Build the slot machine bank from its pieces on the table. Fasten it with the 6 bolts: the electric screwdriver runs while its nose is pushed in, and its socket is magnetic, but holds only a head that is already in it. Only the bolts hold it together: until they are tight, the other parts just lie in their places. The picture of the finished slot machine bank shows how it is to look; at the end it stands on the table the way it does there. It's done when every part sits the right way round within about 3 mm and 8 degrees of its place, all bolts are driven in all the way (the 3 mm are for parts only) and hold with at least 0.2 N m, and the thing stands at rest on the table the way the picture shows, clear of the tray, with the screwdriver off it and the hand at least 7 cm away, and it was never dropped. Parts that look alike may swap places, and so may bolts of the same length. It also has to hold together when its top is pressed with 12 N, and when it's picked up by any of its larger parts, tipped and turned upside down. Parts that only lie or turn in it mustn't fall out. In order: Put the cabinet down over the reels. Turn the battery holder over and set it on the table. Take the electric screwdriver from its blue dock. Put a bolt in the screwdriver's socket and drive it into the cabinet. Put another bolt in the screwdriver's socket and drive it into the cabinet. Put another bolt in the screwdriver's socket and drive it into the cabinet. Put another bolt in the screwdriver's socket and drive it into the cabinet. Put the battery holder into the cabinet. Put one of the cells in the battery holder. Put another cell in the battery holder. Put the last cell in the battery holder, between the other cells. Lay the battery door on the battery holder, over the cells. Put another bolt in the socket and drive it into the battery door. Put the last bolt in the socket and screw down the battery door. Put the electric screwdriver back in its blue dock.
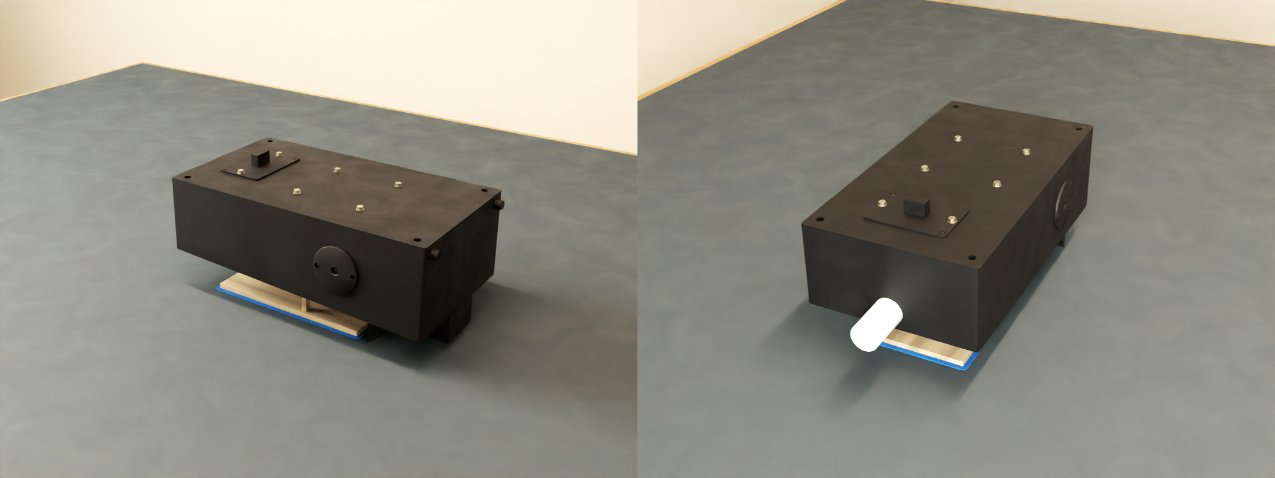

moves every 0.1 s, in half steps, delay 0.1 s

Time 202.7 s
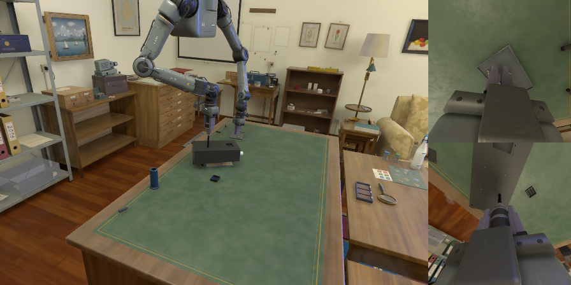C523 R499627598500600500560500420037e418545582 L553679714493600496450500586010e550538738

hold
hold
hold
hold
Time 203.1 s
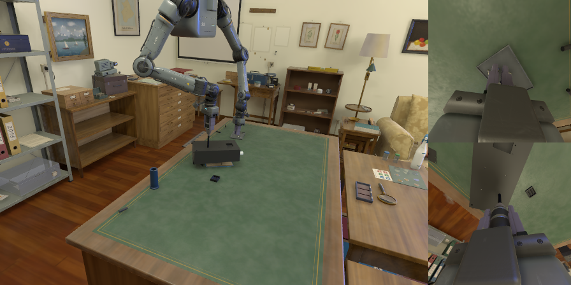C523 R499627598500600500560500420037e418545582 L553680714493600496450500586010e550538738

hold
hold
hold
hold
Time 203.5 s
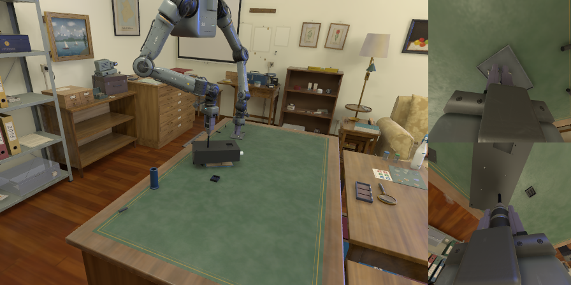C523 R499627598500600500560500420037e418545582 L553680714493600496450500586010e550538738

hold
hold
hold
hold
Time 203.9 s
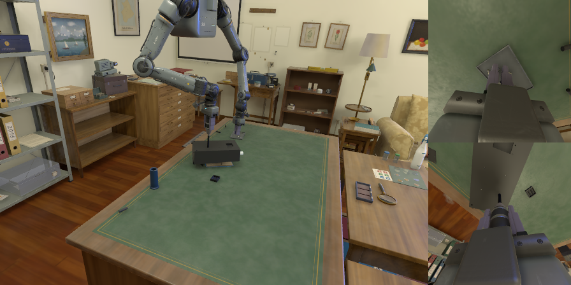C523 R499627598500600500560500420037e418545581 L553680714493600496450500586010e550538738

hold
hold
hold
hold
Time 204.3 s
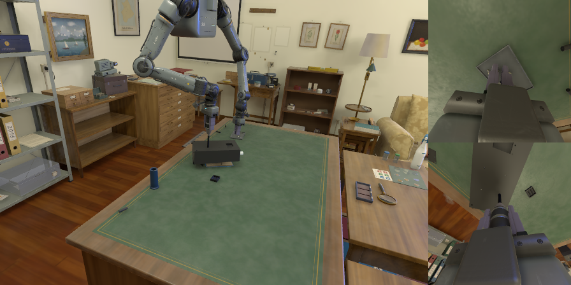C523 R499627598500600500560500420037e418545581 L553680714493600496450500586010e550538738

hold
hold
hold
hold
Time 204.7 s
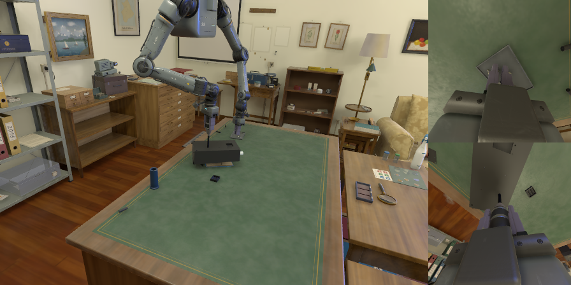C523 R499627598500600500560500420037e418545582 L553680714493600496450500586010e550538738

hold
hold
hold
hold
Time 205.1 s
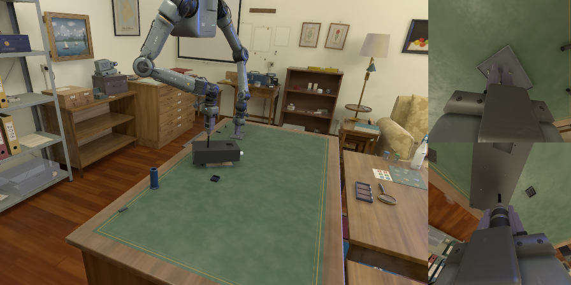C523 R499627598500600500560500420037e418545582 L553679714493600496450500586010e550538738

hold
hold
hold
hold
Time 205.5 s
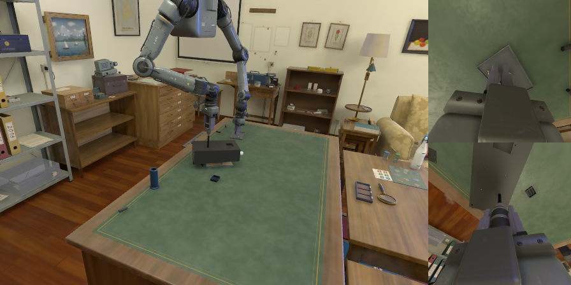C523 R499627598500600500560500420037e418545582 L553680714493600496450500586010e550538738

hold
hold
hold
hold
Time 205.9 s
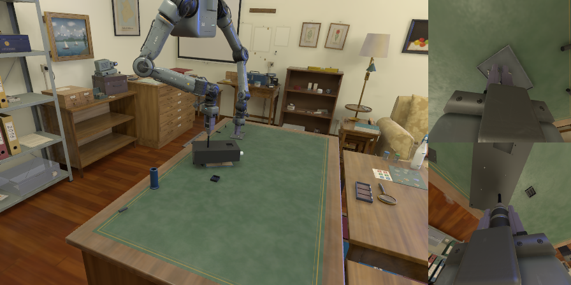C523 R499627598500600500560500420037e418545582 L553680714493600496450500586010e550538738

hold
hold
hold
hold
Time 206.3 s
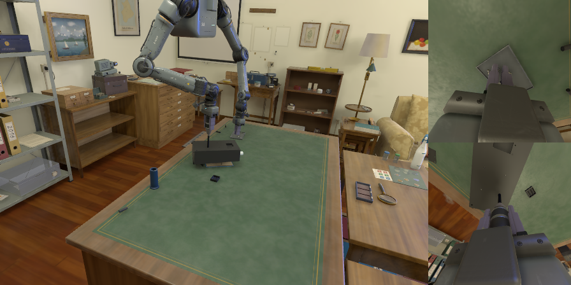C523 R499627598500600500560500420037e418545581 L553680714493600496450500586010e550538738

hold
hold
hold
hold
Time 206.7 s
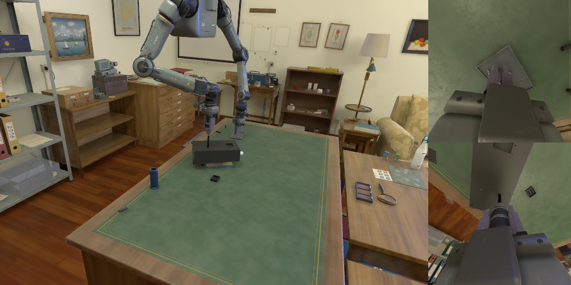C523 R499627598500600500560500420037e418545581 L553680714493600496450500586010e550538738

hold
hold
hold
hold
